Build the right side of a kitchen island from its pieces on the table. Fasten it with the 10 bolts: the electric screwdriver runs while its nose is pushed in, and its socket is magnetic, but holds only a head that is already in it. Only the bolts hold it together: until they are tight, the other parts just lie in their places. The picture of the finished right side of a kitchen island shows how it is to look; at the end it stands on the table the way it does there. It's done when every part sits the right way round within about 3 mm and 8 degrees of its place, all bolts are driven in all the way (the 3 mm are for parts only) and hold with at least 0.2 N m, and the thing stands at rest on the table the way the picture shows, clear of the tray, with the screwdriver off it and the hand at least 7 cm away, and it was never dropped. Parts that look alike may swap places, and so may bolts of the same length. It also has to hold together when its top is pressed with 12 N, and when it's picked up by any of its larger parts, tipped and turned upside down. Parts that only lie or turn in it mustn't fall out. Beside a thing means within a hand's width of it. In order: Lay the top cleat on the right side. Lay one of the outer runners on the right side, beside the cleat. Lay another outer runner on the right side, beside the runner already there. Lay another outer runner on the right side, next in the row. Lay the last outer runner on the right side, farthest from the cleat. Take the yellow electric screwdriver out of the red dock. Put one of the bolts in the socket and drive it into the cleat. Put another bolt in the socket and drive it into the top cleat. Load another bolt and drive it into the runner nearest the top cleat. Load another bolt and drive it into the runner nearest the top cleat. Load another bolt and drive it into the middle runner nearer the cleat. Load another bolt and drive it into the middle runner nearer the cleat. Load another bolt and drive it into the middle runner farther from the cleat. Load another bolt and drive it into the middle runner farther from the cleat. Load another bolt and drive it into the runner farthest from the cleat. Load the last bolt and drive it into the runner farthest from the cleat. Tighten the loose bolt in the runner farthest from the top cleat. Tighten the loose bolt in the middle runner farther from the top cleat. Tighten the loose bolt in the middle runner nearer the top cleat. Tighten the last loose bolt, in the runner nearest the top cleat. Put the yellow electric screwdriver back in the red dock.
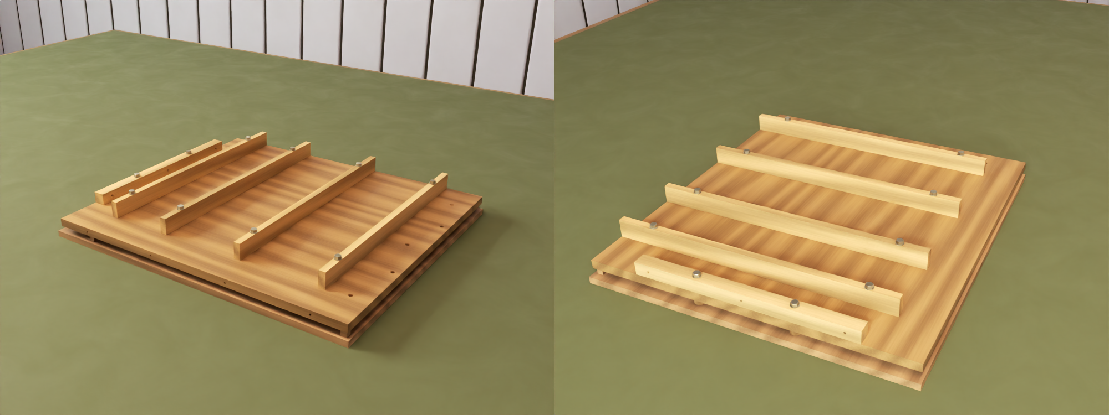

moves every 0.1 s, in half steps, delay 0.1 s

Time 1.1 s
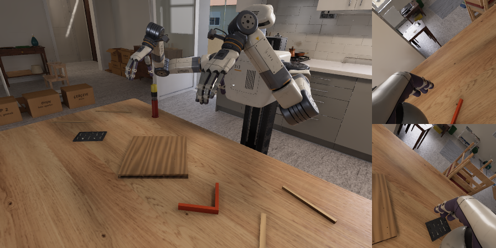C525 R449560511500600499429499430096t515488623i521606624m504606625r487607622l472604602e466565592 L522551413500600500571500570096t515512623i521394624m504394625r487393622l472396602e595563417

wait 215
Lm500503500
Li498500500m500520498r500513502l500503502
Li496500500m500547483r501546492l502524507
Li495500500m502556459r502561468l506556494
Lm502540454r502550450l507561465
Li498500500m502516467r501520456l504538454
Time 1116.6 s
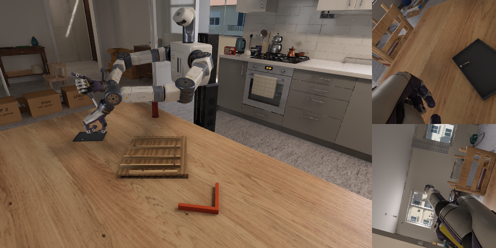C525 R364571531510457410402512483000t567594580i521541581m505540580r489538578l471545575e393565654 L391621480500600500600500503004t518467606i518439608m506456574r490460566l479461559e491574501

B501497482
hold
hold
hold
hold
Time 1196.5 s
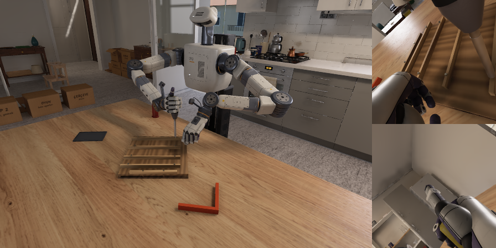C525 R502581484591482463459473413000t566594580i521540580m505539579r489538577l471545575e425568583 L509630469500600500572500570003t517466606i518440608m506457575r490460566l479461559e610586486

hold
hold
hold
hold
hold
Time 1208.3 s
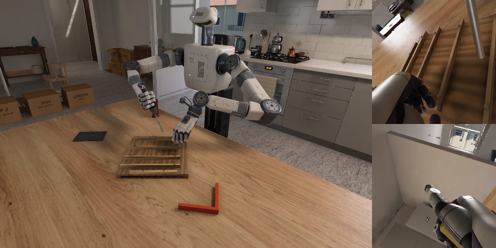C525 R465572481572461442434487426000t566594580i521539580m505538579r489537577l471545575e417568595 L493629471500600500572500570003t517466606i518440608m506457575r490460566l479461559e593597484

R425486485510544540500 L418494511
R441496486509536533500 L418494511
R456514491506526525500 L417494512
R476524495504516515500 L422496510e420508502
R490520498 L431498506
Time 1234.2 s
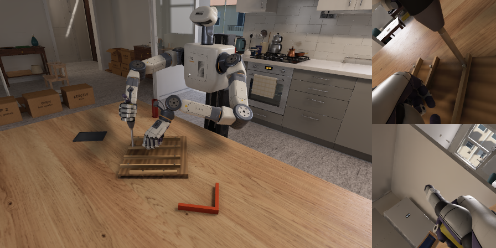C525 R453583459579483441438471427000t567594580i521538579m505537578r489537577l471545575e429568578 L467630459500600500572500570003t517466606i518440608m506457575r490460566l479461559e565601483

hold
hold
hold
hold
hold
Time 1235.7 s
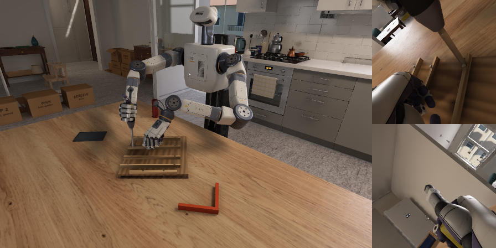C525 R453583459579483440438470427000t567594580i521538579m505537578r489537577l471545575e430568578 L467630459500600500572500570003t517466606i518440608m506457575r490460566l479461559e565601483

hold
hold
R500512500
hold
hold
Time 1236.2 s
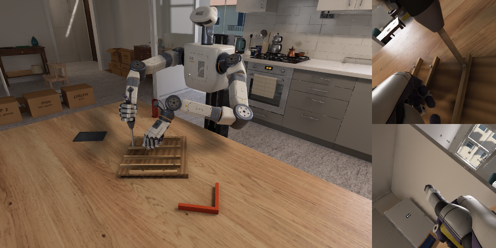C525 R453583459579483441438470427000t567594580i521538579m505537578r489537577l471545575e430568578 L467630459500600500572500570003t517466606i518440608m506457575r490460566l479461559e565601483

hold
R500506500
R497502501
R497498503
R498498504
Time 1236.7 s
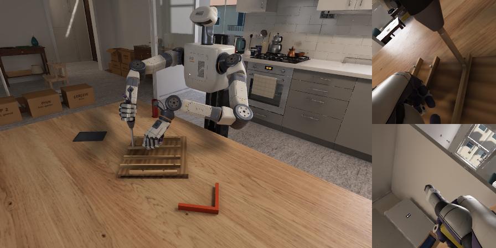C525 R453582459579483441438471427000t567594580i521538579m505537578r489537577l471545575e429568578 L467630459500600500572500570003t517466606i518440608m506457575r490460566l479461559e565601483

R499496502
R500494500
hold
hold
hold
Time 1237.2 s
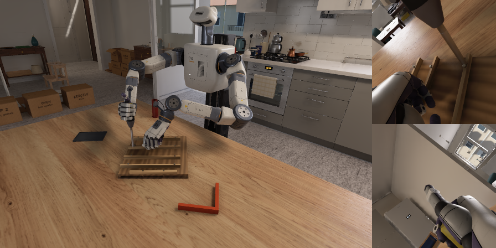C525 R453581459578482441438471427000t567594580i521538579m505537578r489537577l471545575e429568578 L467631459500600500572500570003t517466606i518440608m506457575r490460566l479461559e565601483

hold
hold
Ri501499495
R502498501
hold
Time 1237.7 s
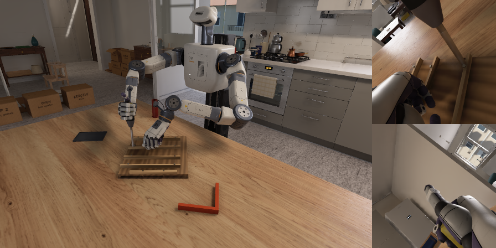C525 R453581459578481441438471427000t567594580i521538579m505537578r489537577l471545575e429568578 L467631459500600500572500570003t517466606i518440608m506457575r490460566l479461559e565601483

Ri500499495
hold
R502496501
R502492501
R499488502
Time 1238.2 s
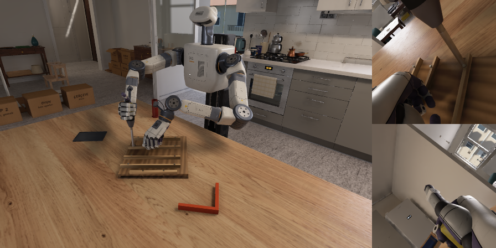C525 R453581459578481441438471427000t567594580i521537579m505537578r489537577l471545575e429568578 L467631459500600500572500570003t517466606i518440608m506457575r490460566l479461559e565601483

R499488502e496486500
hold
R500496500
hold
hold
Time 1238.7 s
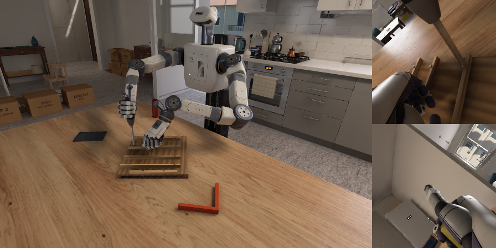C525 R453579459578481441438472427000t567594580i521537579m505537578r489536577l471545575e428566579 L467631459500600500572500570003t517466606i518440608m506457575r490460566l479461559e565601483

hold
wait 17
R497500497
R493504490
R491508487
R491510487
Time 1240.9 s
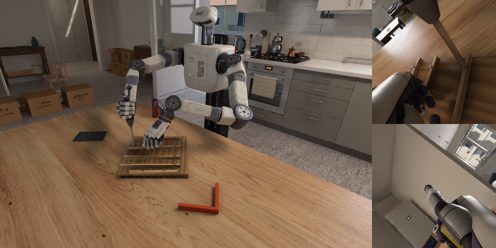C525 R452580458578481441438472427000t567594580i521537579m505537578r489536577l471545575e430567577 L467631459500600500572500570003t517466606i518440608m506457575r490460566l479461559e565601483

R493510492
R495508496
R498508499
R500508500
R503510499
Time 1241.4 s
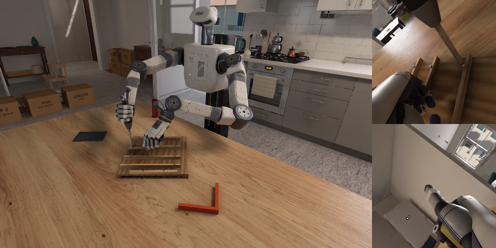C525 R451583457578481441438472427000t567594580i521537579m505537578r489536577l471545575e432569576 L467631459500600500572500570003t517466606i518440608m506457575r490460566l479461559e565601483

R505512498
R505512498
R504510500
R502506501
hold
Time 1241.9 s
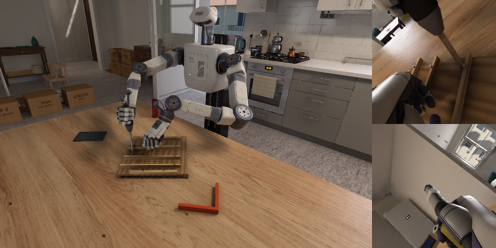C525 R451585456578481440437472427000t567594580i521537579m505537578r489536577l471545575e433570575 L467631459500600500572500570003t517466606i518440608m506457575r490460566l479461559e565601483

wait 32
R498498499
R499494502
R499488502
R499482502
R498482499
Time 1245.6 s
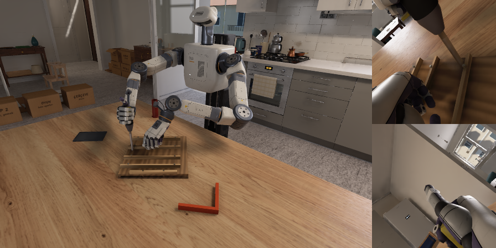C525 R451584457578481440438472427000t567594580i521537579m505537578r489536577l471545575e432569575 L467631459500600500572500570003t517466606i518440608m506457575r490460566l479461559e565601483

R500488500
hold
hold
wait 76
R500496500
R500492500
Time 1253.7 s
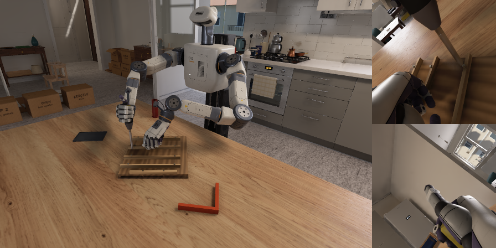C525 R451583456578481440438472427000t567594580i521537579m505537578r489536577l471545575e432569576 L467631459500600500572500570003t517466606i518440608m506457575r490460566l479461559e565601483

R500486500
R500482500
R501478503
R503478503
R506480505
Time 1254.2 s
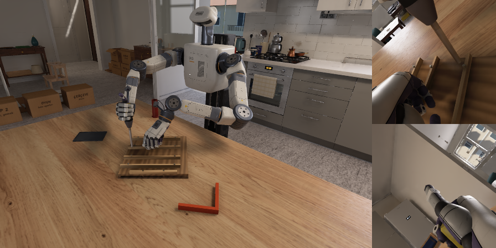C525 R451579457578481440437472427000t567594580i521537579m505537578r489536577l471545575e430566577 L467631459500600500572500570003t517466606i518440608m506457575r490460566l479461559e565601483

R509484509
R510486511
R510490511
R508494510
R507498508
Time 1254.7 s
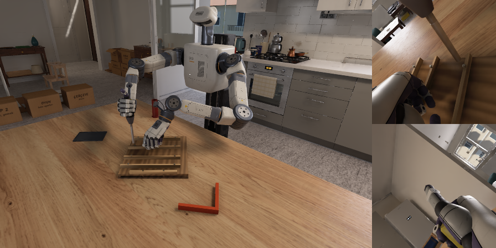C525 R453576459578481440437472427000t567594580i521537579m505537578r489536577l471545575e427565579 L467631459500600500572500570003t517466606i518440608m506457575r490460566l479461559e565601483

R504498506
hold
hold
hold
hold
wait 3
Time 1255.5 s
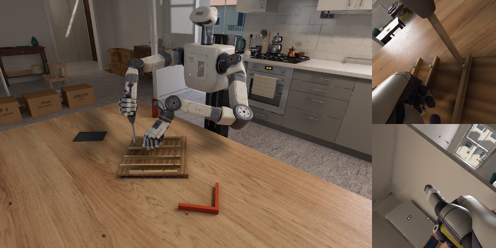C525 R454576460578481440438472427000t567594580i521537579m505537578r489536577l471545575e427565580 L467631459500600500572500570003t517466606i518440608m506457575r490460566l479461559e565601483

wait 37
R500502500
R500504500
R500506500
R500506500
R502508501
R502508501
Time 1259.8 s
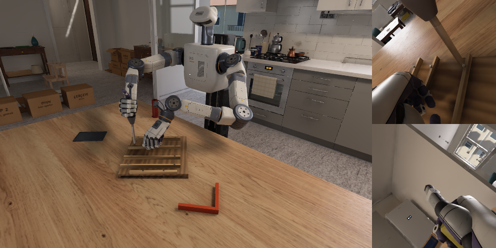C525 R454578460578481440438472427000t567594580i521537579m505537578r489536577l471545575e427566579 L467631459500600500572500570003t517466606i518440608m506457575r490460566l479461559e565601483

R502510501
R500510500
R501510498
R503510497
R503512497
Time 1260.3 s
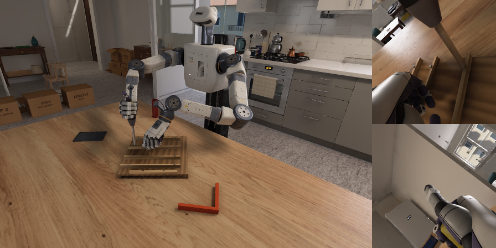C525 R454580459578481440438472427000t567594580i521537579m505537578r489536577l471545575e428567579 L467630459500600500572500570003t517466606i518440608m506457575r490460566l479461559e565601483

R503516497
R501514498
hold
R502512501
hold
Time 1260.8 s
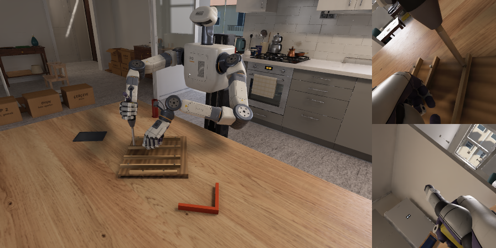C525 R454581459578483440438471427000t567594580i521537579m505537578r489536577l471545575e428567579 L467630459500600500572500570003t517466606i518440608m506457575r490460566l479461559e565601483

hold
hold
R499512497
hold
hold
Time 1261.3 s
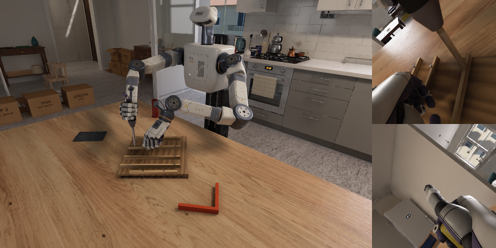C525 R454581459578482440438472427000t567594580i521537579m505537578r489536577l471545575e428568579 L467630459500600500572500570003t517466606i518440608m506457575r490460566l479461559e565601483

hold
R501510498
hold
hold
hold
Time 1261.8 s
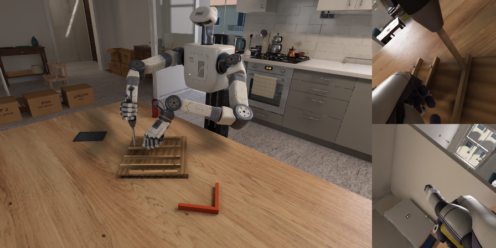C525 R454582459578483440438471427000t567594580i521537579m505537578r489536577l471545575e429568578 L467630459500600500572500570003t517466606i518440608m506457575r490460566l479461559e565601483

hold
hold
hold
hold
hold
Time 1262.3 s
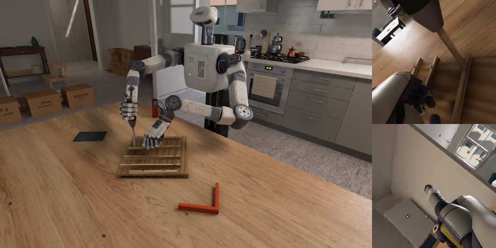C525 R454582459578483440438471427000t567594580i521537579m505537578r489536577l471545575e429568578 L467630459500600500572500570003t517466606i518440608m506457575r490460566l479461559e565601483

hold
hold
hold
hold
hold
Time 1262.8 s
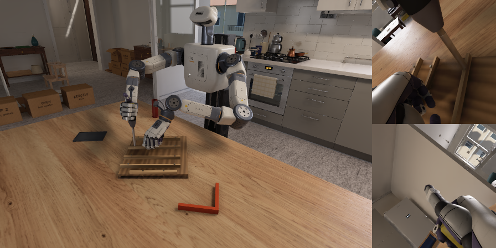C525 R454582459578483440438471427000t567594580i521537579m505537578r489536577l471545575e429568578 L467630459500600500572500570003t517466606i518440608m506457575r490460566l479461559e565601483

hold
hold
hold
hold
hold
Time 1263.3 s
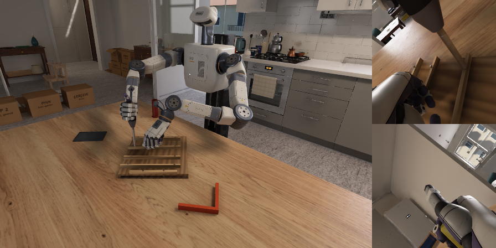C525 R454582459578482440438471427000t567594580i521537579m505537578r489536577l471545575e429568578 L467630459500600500572500570003t517466606i518440608m506457575r490460566l479461559e565601483

hold
hold
hold
hold
hold
